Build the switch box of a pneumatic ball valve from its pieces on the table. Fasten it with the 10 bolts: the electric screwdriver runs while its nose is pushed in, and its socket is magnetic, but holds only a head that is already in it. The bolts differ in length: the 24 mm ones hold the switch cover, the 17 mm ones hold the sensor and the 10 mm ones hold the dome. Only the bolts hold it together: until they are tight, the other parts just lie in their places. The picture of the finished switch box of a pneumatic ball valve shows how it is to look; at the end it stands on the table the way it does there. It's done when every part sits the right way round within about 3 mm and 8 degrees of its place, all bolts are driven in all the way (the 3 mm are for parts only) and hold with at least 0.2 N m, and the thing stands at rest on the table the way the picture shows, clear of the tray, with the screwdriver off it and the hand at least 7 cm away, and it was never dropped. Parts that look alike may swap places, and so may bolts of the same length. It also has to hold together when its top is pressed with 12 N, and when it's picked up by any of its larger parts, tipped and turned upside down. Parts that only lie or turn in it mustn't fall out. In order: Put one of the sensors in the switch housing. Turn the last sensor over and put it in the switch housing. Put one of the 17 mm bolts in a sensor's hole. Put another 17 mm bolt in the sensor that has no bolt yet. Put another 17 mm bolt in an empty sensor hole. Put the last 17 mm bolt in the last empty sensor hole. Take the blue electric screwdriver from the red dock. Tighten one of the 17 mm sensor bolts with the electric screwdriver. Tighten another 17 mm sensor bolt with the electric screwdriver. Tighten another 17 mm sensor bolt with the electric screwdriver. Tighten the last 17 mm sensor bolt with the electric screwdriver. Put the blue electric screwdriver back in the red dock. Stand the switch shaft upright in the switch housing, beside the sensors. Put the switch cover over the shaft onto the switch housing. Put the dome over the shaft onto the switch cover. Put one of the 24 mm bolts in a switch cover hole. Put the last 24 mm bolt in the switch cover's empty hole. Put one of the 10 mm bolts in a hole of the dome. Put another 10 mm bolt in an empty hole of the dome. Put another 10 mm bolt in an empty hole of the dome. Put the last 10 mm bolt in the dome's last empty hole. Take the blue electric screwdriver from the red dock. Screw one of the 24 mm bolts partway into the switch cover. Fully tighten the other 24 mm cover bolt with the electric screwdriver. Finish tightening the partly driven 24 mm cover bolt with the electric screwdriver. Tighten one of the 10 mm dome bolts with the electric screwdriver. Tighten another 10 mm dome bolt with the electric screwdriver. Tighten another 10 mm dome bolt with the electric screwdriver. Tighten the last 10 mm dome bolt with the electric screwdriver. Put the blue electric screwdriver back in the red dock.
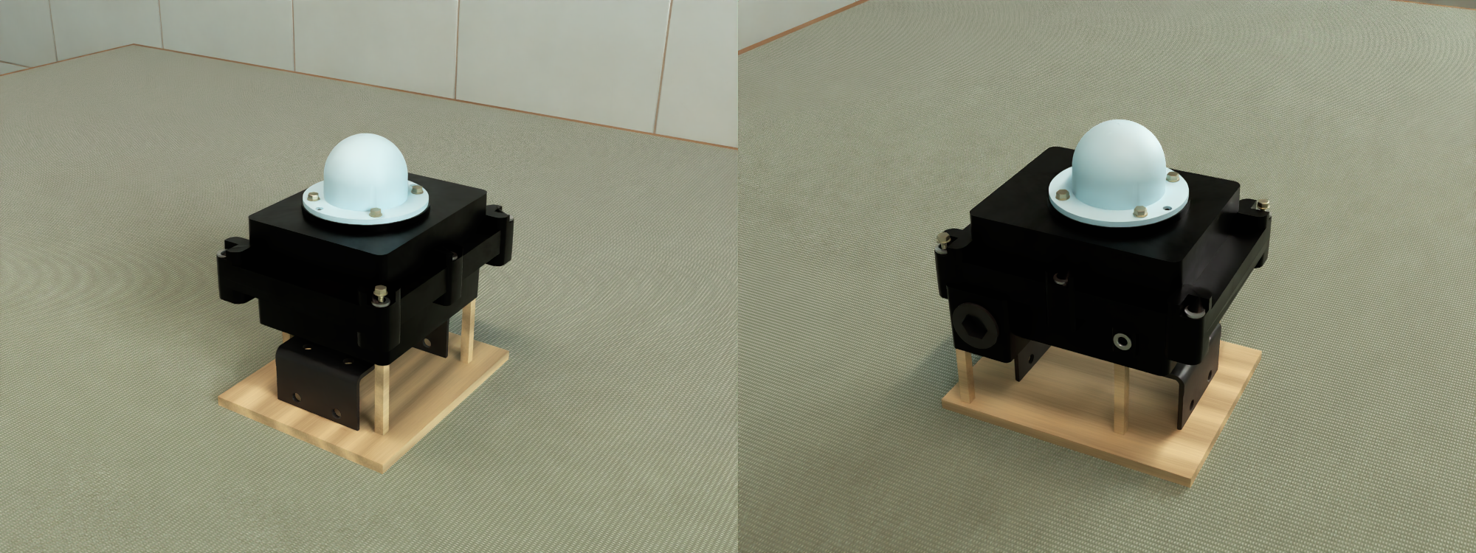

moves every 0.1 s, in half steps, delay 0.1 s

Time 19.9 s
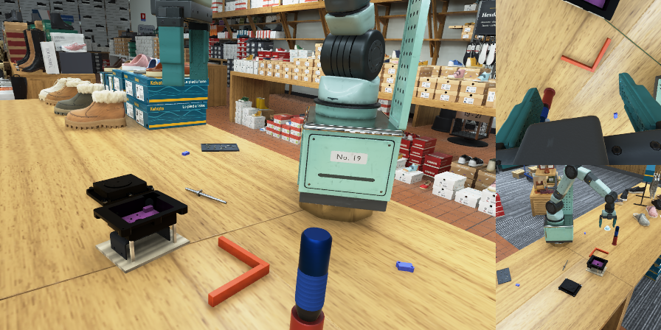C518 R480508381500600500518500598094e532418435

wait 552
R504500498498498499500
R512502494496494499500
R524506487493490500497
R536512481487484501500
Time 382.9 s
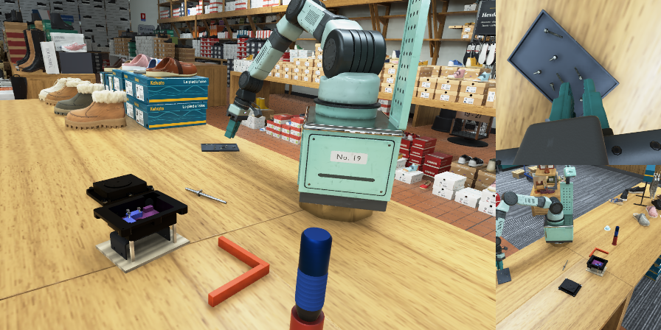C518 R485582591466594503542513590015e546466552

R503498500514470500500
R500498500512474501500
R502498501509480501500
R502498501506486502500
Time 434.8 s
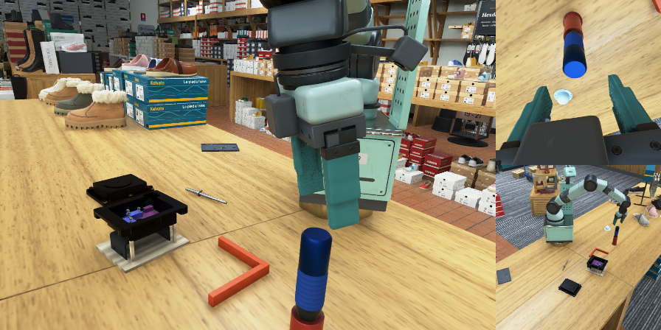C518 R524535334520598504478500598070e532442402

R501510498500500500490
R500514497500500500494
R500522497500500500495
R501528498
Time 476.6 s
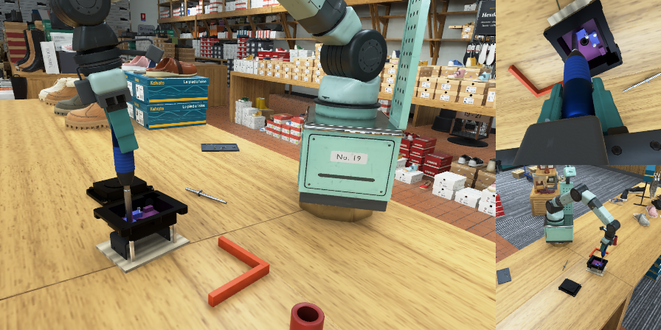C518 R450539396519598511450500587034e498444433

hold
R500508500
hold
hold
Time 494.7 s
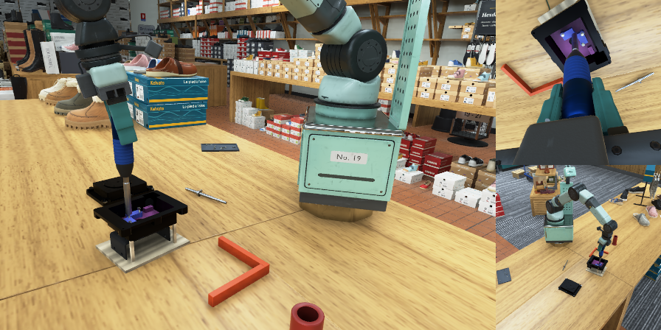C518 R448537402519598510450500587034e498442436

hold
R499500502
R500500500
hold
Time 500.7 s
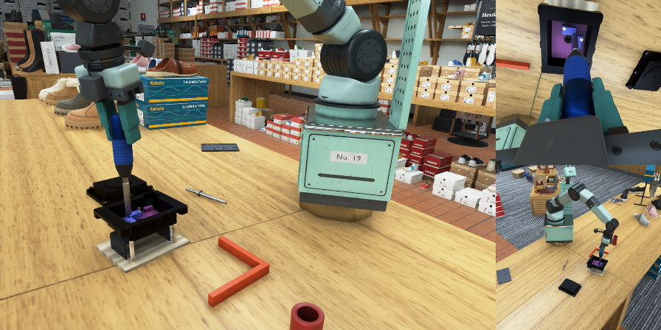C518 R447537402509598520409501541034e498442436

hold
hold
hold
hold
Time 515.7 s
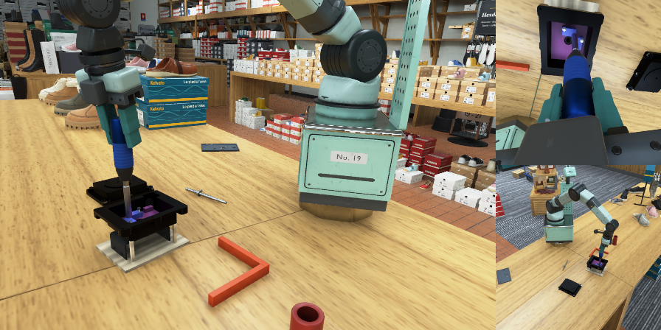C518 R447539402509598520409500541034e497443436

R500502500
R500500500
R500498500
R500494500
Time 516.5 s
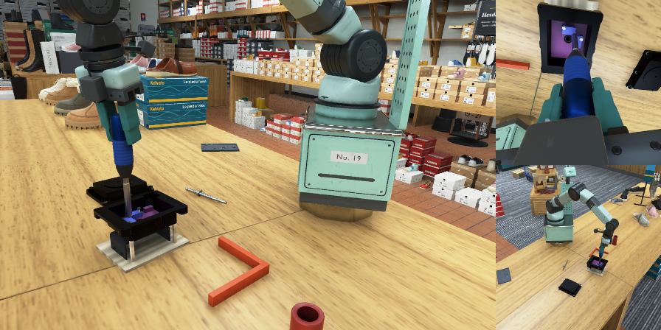C518 R447537402509598520409500541034e498442436

R492488504
R491492506
R491496506502502501500
R492498504
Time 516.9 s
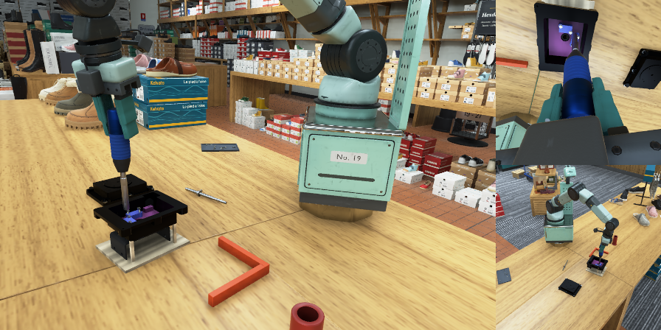C518 R446535403509598520409501541034e498442437

hold
hold
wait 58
R499500502
R500502503
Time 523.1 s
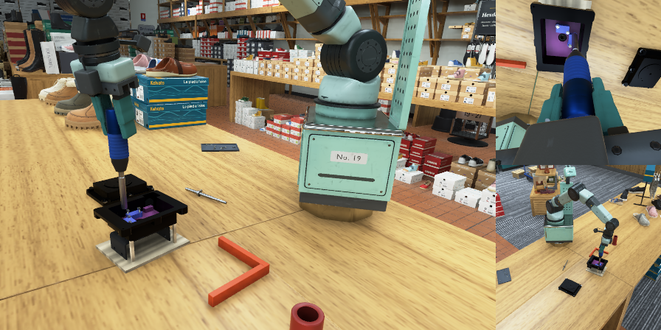C518 R445535404509597520409500541034e498442437

R501502506
R503502507
R503502507
R504502505
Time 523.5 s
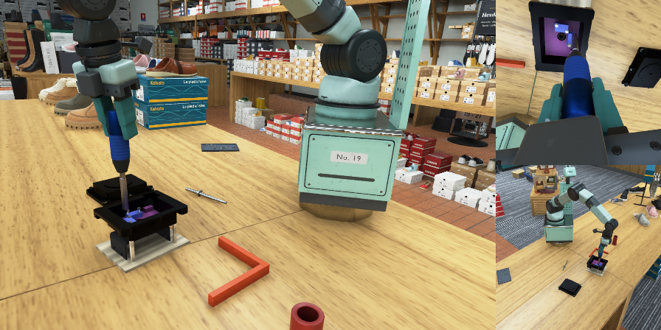C518 R445536405509598520409500541034e497442437

R502500504
R500500503
R500500500
R500500500
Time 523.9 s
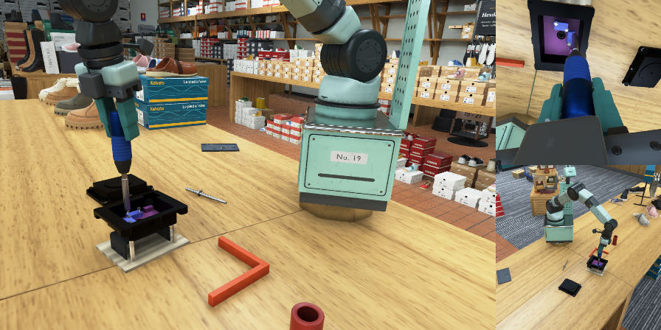C518 R445536406509597520409500541034e498441438

R500502500
hold
hold
hold
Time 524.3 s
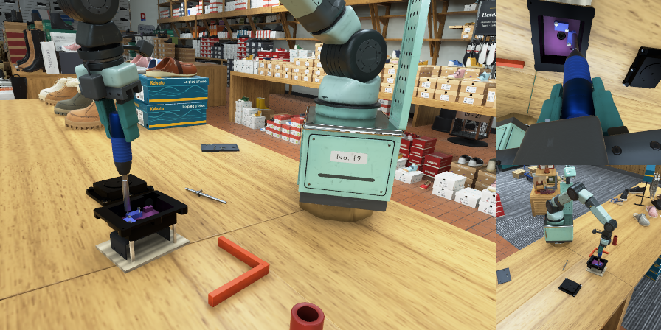C518 R445537406509598520409500541034e497442438

R500500500
hold
R500502500
hold
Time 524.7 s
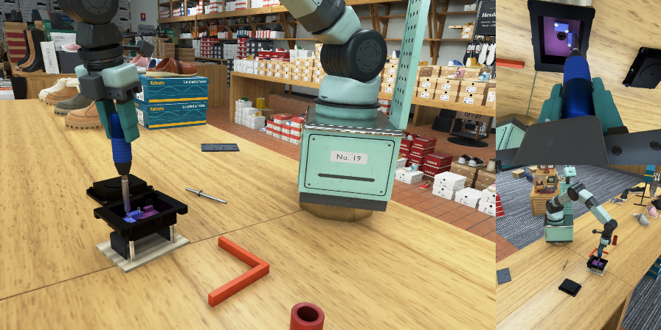C518 R445537406509598520409500541034e497442438

hold
hold
R500500500
hold
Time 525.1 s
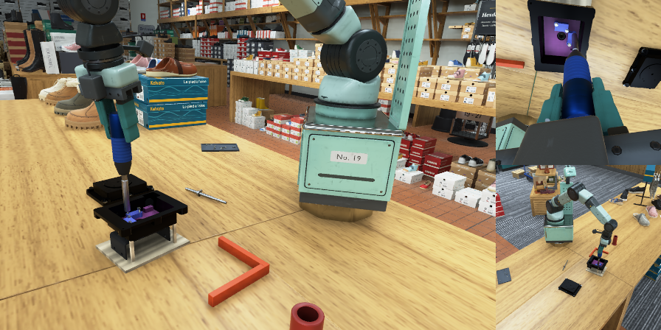C518 R445537406509598520409500541034e497442438

R497500500
hold
R500500500
R501500498
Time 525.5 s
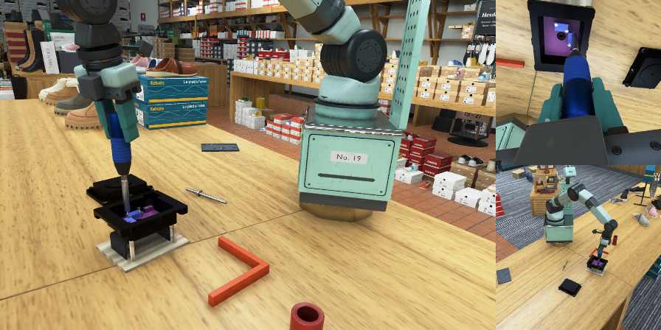C518 R445537406510597520409500541034e497442438

hold
R500500500
R502500501
hold
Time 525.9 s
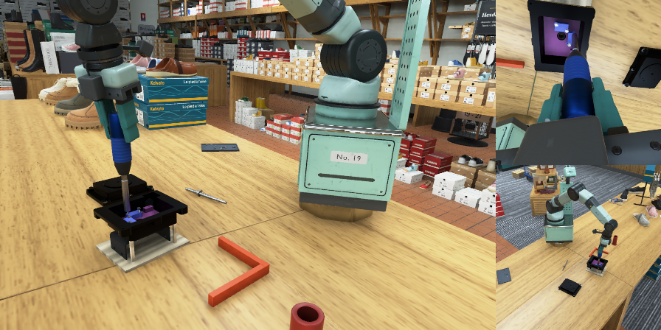C518 R445537406509597520409500541034e497442438

R500500503
hold
R499500502500500500500
hold
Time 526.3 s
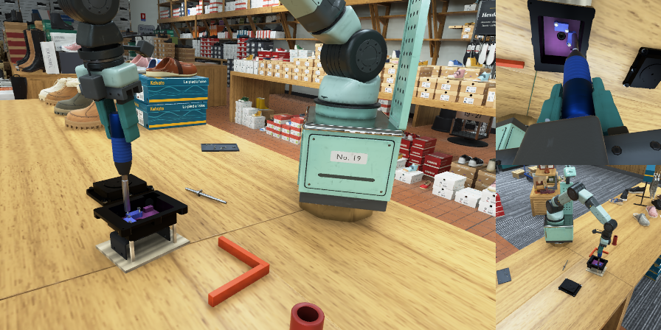C518 R445537406509598520409500541034e497441438

R498500499
hold
hold
hold
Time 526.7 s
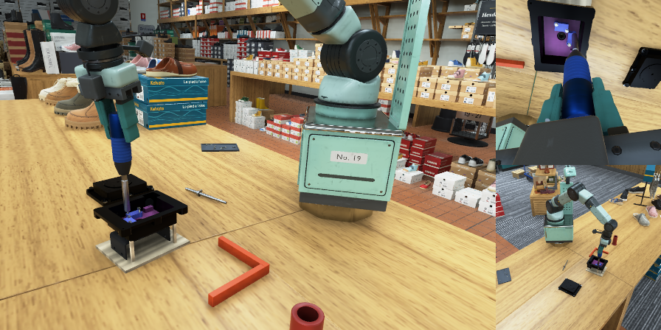C518 R445537406509598520409500541034e497442438

R500498500500506500500
R500500500500512500500
R501500498499516502500
R501500498499518502500
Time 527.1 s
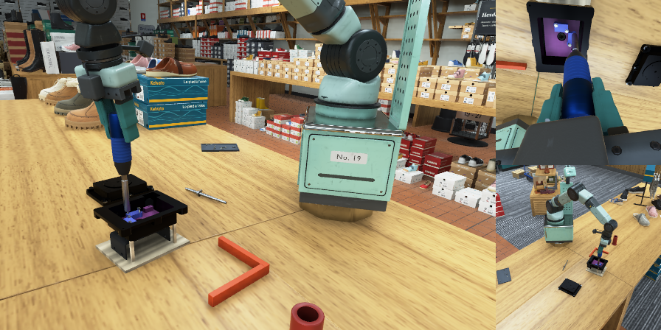C518 R445537406510598519411500547034e497442438

R501500498500520500500
R501500498500520500500
R503500500500520500500
R503500500500520500500
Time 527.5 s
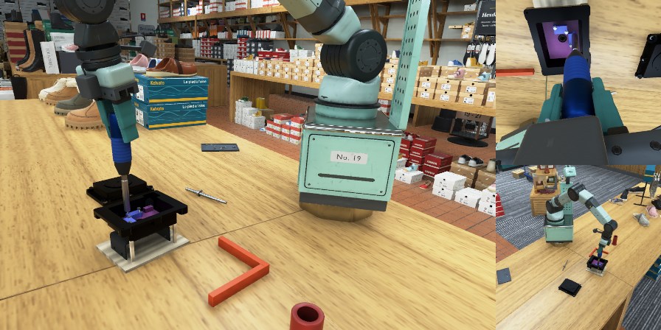C518 R446537405513598518419500559034e497442437

R502500501500520500500
R500500500500520500500
R500500500500520500500
R501500498500520500500
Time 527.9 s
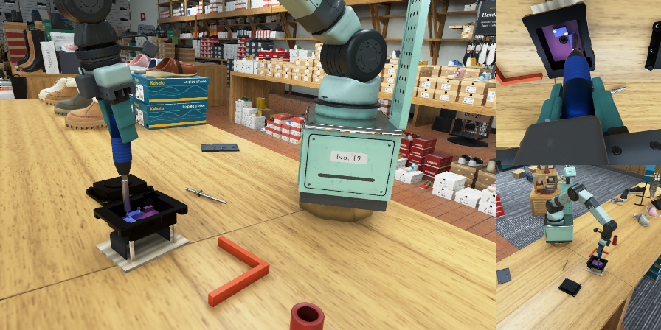C518 R446537405515598516428500569034e497442438

R501500498500524500500
R500500497500528500500
R500500497500528500500
R501500498500522500500
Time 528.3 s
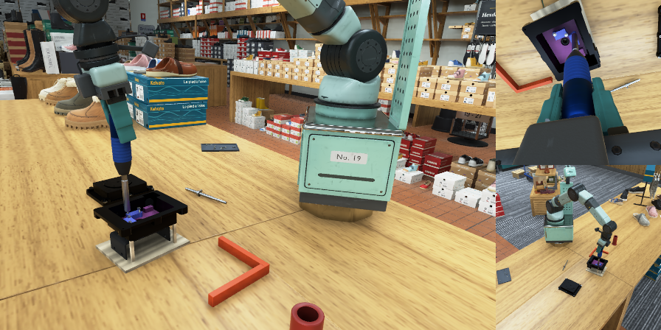C518 R446537405518598513443500582034e497443437

R501500498500514500500
hold
R500502500
hold
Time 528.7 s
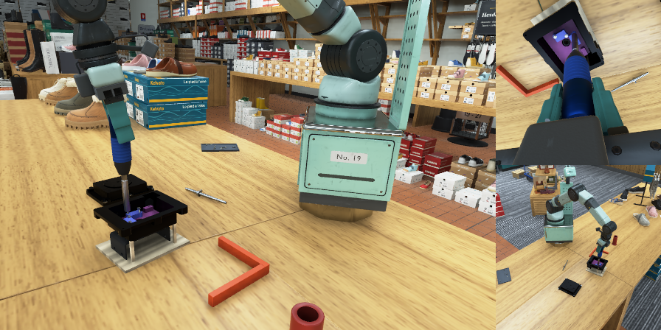C518 R446537405519598511451499587034e497443437

hold
hold
hold
hold
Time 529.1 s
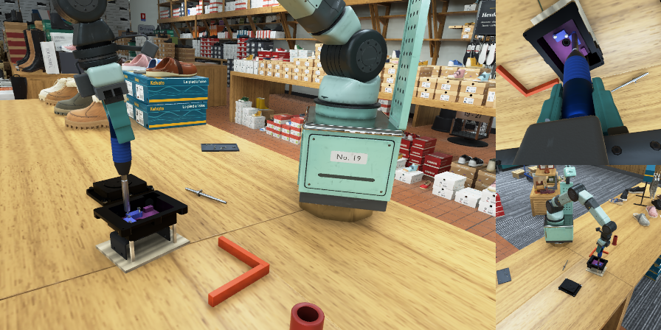C518 R446537405519598511450500587034e497443437

hold
hold
hold
hold
hold
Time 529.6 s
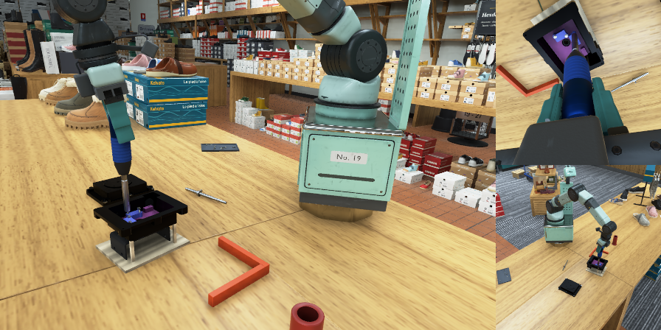C518 R446537405519598511450500587034e497443437

hold
hold
hold
hold
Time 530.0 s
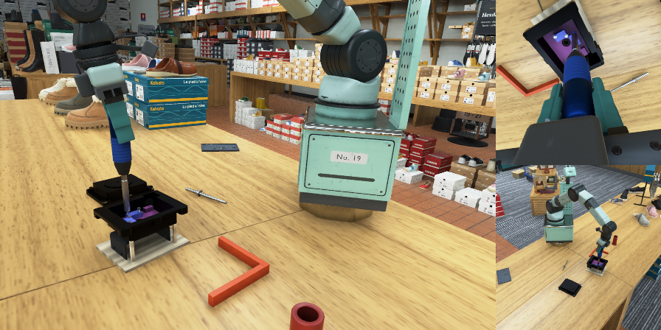C518 R446537405519598511450500587034e497443437

hold
hold
hold
hold
hold
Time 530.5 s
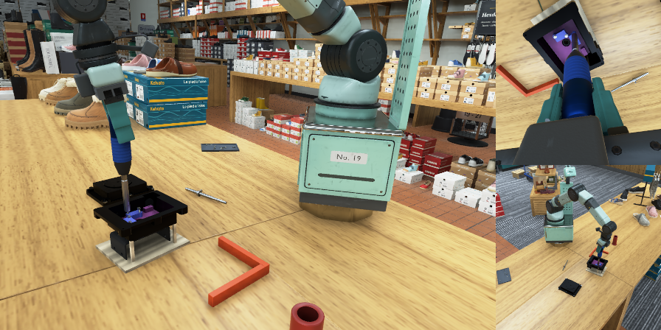C518 R446537405519598511450500587034e497443437

hold
hold
hold
hold
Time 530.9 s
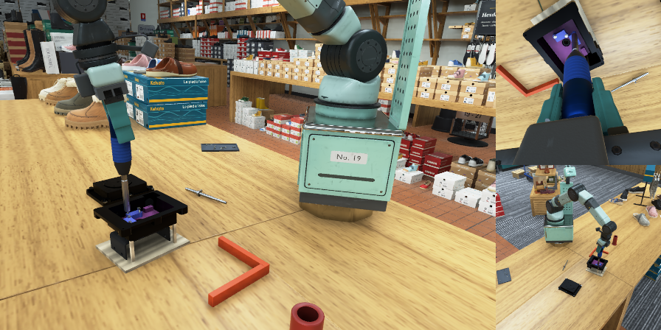C518 R446537405519598511450500587034e497443437

hold
hold
hold
hold
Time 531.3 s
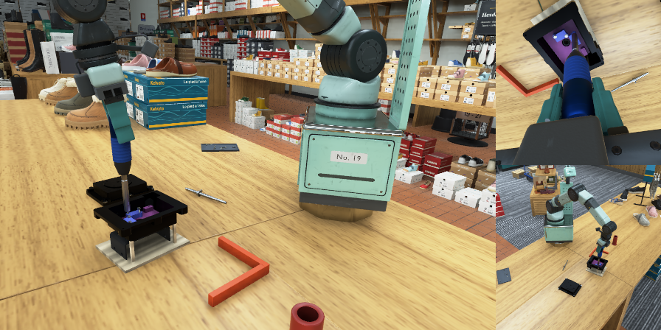C518 R446537405519598511450500587034e497443437

hold
hold
hold
hold
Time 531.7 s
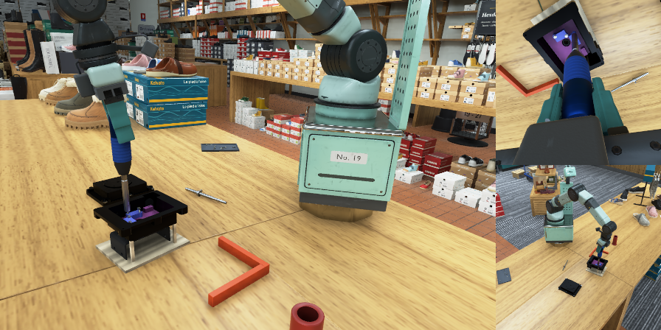C518 R446537405519598511450500587034e497443437

hold
hold
hold
hold
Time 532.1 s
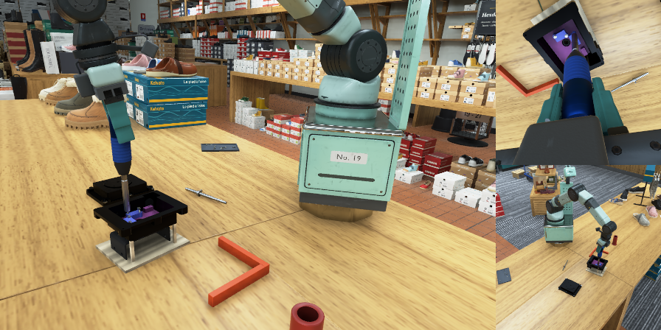C518 R446537405519598511450500587034e497443437

hold
hold
hold
hold
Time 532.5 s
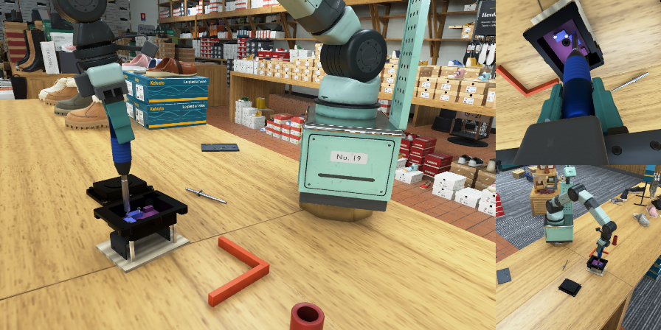C518 R446537405519598511450500587034e497443437

R500504500
hold
R500506500
hold
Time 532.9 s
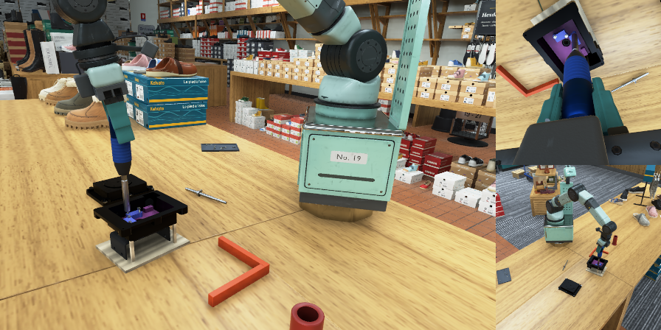C518 R446537405519598511450500587034e496443437

R500506500
R502506501
hold
R502506501
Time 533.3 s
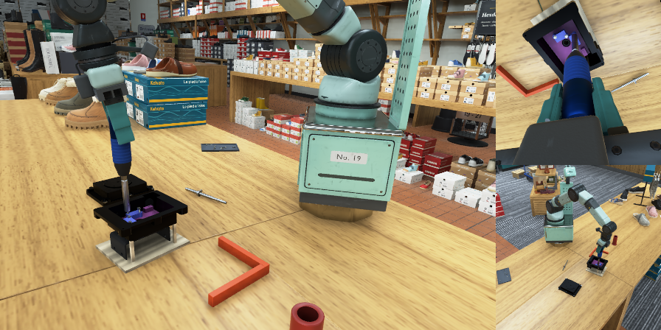C518 R446538405519598511450500587034e496443437

R500506500
hold
R500506500
hold
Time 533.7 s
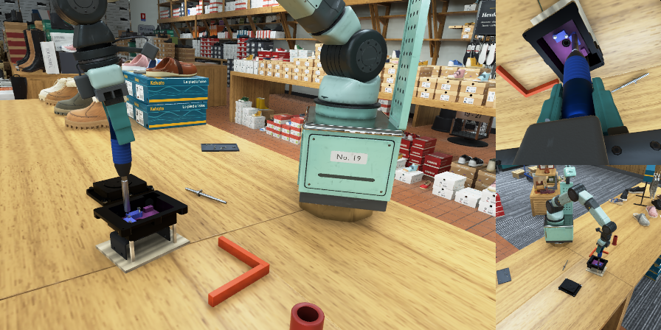C518 R446538405519598511450500587034e496443437

hold
hold
R500506500
hold
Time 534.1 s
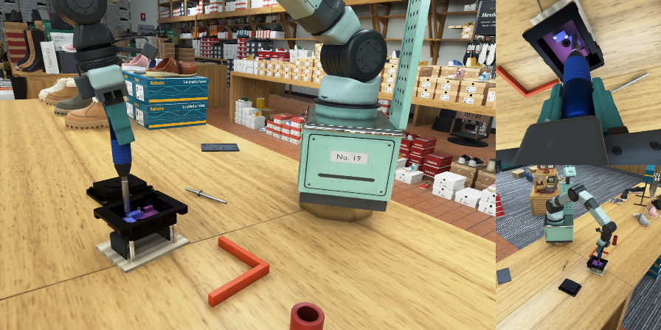C518 R446538405519598511450500587034e496443437

R500506500
hold
R500506500
hold
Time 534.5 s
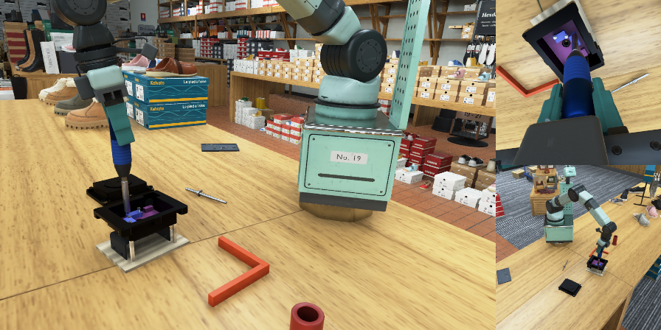C518 R446538405519597511450500587034e496444437

hold
R500506500
hold
R502506501
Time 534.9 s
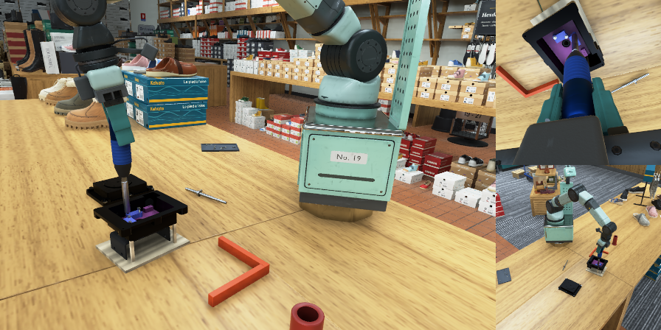C518 R446538405519597511450500587034e496444437

hold
R502506501
R500506500
hold
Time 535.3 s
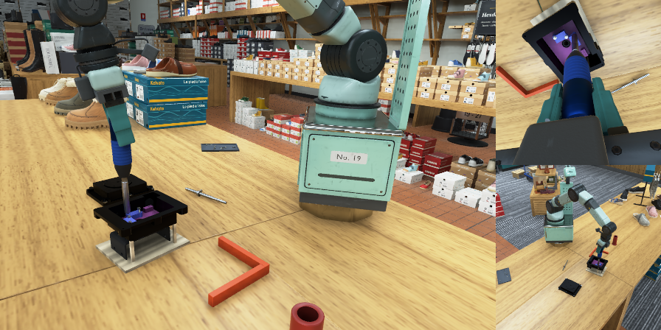C518 R446539405519598511450500587034e496443437

R500506500
hold
hold
R502506501
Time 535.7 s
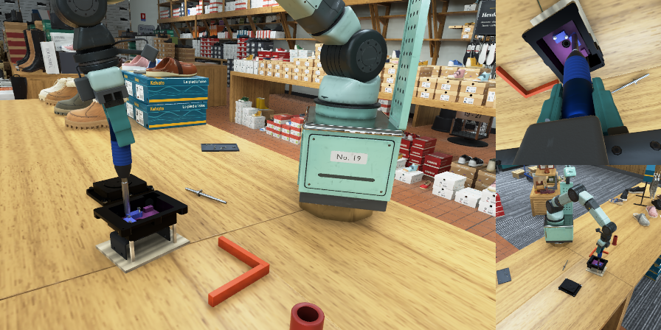C518 R446539405519598511450500587034e496444437

hold
R500506500
R500506500
hold
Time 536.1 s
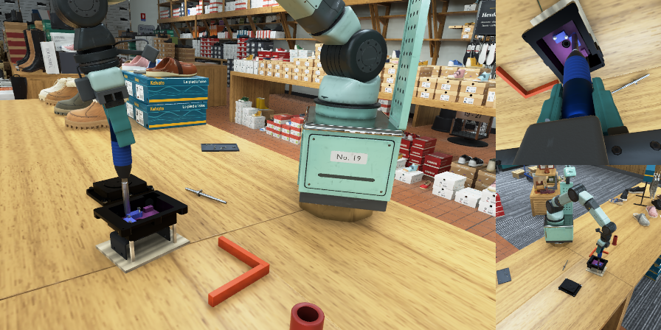C518 R446539405519598511450500587034e496444437

hold
hold
R502506501
hold
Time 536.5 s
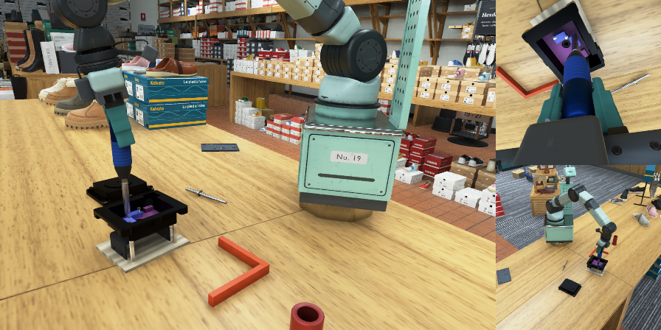C518 R446539405519598511450500587034e496444437

R500506500
R500506500500500500500
hold
hold
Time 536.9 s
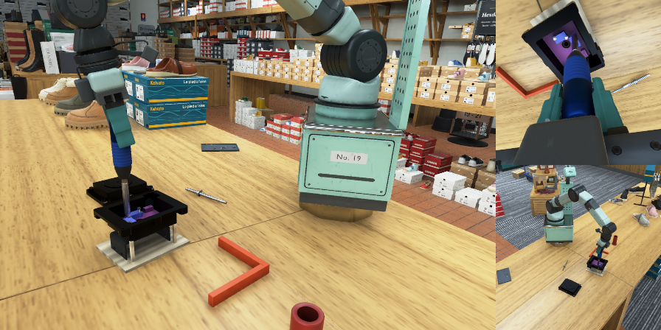C518 R446539405519598511450500587034e496444437

R500506500
hold
hold
hold
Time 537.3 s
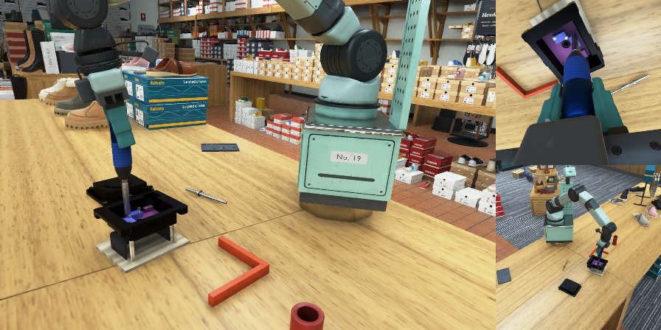C518 R446539405519598512450499587034e496444437

hold
hold
hold
hold
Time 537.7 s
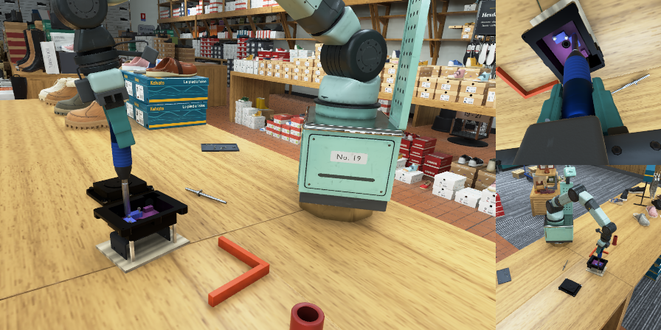C518 R446539405519598511450499587034e496444437

R500502500
R500498500
R500498500
hold
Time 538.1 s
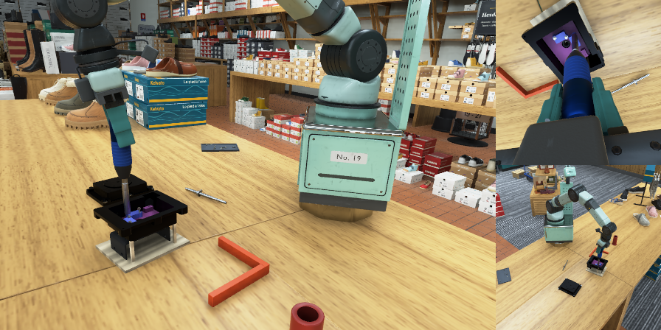C518 R446539405519598511450500587034e496444437

hold
hold
hold
hold
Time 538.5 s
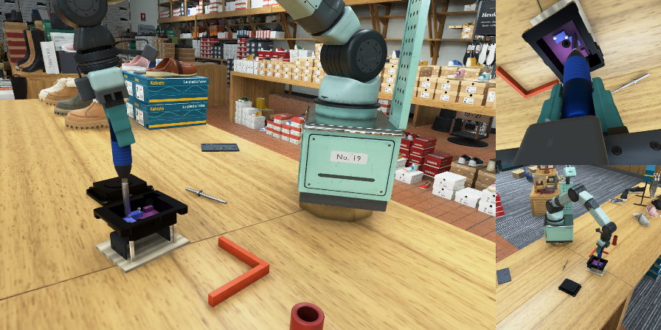C518 R446539405519598511450500587034e496444437

hold
hold
hold
hold
